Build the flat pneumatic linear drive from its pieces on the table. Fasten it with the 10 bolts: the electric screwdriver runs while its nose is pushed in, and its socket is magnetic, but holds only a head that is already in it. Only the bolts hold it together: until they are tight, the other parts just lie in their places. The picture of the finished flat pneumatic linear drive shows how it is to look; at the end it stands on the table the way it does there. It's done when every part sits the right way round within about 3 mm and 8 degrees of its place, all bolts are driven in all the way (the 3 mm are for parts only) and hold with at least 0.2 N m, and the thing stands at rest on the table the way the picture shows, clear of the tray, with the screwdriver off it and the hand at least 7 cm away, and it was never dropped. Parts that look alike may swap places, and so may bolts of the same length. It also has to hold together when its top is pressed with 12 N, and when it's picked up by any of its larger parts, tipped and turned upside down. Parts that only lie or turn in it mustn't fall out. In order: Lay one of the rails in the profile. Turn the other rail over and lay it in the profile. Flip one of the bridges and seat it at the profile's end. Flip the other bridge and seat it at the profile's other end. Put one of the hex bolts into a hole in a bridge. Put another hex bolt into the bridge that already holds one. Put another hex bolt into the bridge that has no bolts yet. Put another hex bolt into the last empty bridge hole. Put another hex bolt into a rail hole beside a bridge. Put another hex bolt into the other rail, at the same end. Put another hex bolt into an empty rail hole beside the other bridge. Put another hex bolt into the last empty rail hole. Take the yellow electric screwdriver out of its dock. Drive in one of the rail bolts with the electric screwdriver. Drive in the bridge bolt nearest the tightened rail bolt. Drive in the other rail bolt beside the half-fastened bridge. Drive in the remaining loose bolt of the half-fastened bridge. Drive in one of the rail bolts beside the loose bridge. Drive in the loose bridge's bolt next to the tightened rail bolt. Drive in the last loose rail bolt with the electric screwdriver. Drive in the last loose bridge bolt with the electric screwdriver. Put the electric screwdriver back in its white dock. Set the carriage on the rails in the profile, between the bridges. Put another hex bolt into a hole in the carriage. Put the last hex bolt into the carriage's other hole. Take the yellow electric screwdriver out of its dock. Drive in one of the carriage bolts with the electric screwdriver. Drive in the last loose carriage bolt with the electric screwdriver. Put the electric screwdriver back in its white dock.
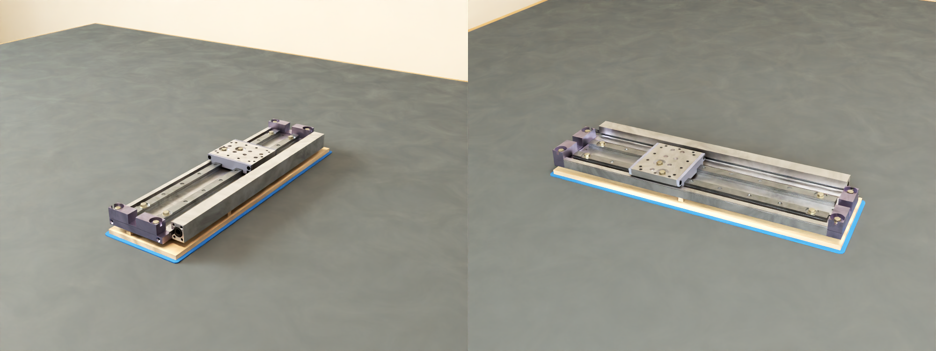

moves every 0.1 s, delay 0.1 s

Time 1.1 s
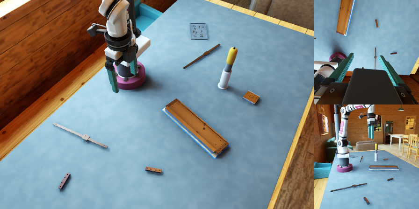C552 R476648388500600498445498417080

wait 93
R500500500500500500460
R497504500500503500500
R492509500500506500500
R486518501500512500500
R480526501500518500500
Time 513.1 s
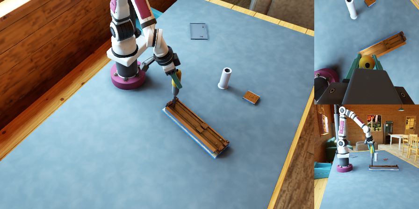C552 R521691425539592505516499401034

hold
hold
hold
R500503501
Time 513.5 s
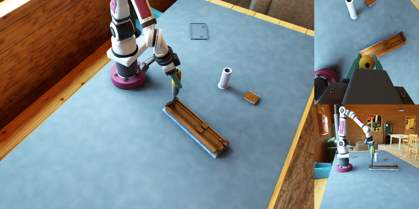C552 R521691425539592505516499401034

hold
R500503500
hold
R500503500
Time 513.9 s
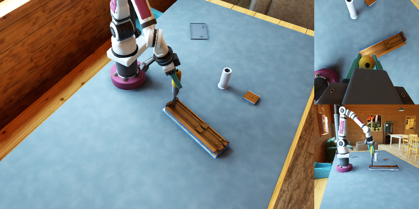C552 R521691425539592505517499401034

hold
hold
hold
R500503501
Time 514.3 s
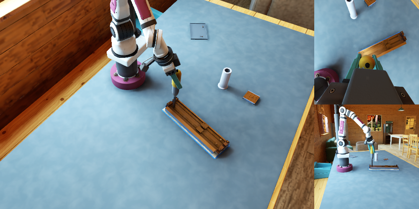C552 R521691425539592505516499401034

hold
hold
R501503500
hold
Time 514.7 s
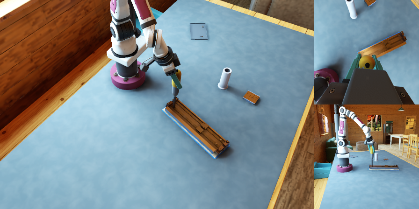C552 R521692425539592505516499401034

hold
hold
hold
hold
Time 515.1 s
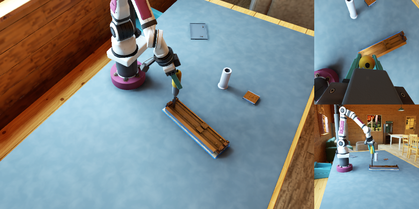C552 R522692425538592505516499401034

R500503501
hold
hold
hold
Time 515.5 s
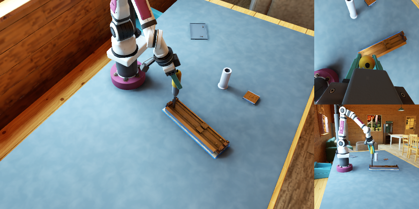C552 R522692425538592505516499401034

R500503500
hold
hold
hold
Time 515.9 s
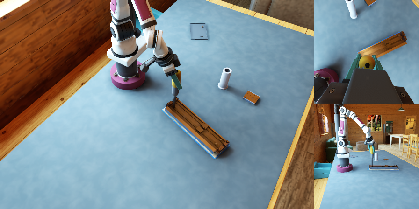C552 R522692425538592505517499401034

hold
hold
R500503500
hold
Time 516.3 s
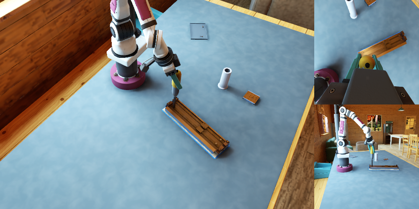C552 R522692425539592505517499401034

hold
hold
R500504501
hold
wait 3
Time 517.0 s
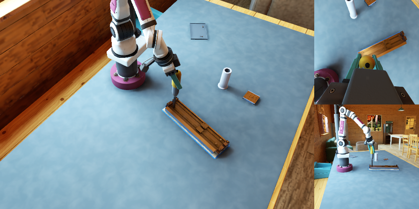C552 R521692425539592505516499401034

hold
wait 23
R500502500
R500500500
R501495500
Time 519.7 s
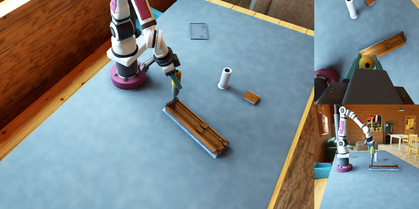C552 R521692425539592505516499401034

R500490501
R496487503
R492485504
R488491506
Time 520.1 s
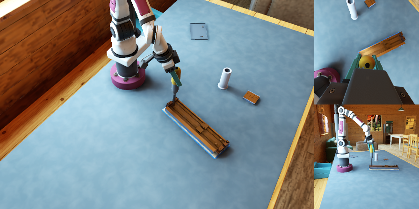C552 R520688426539592505516498401034

R486498507
R489503506
R494504504
R498504501
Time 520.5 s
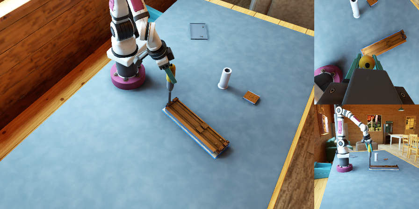C552 R516687428539592505516499401034

R499503500
R500503500
R500503500
R500503500
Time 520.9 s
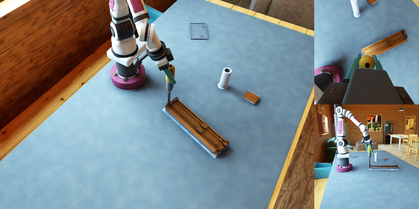C552 R515689428538592505516499401034

R500503500
hold
R500503501
hold
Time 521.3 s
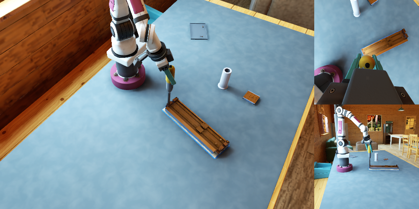C552 R515689428538592505516499401034

R500502500
R500503500
hold
hold
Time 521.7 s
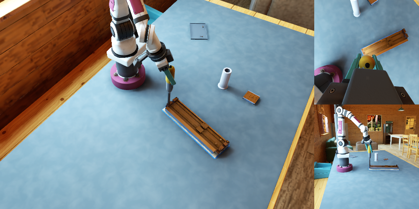C552 R515689428539592505516499401034

R500503501
hold
R500503500
hold
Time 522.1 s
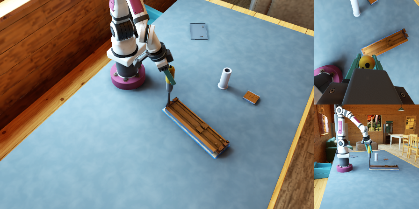C552 R515690428539592505516499401034

R501503500
hold
hold
R500503500
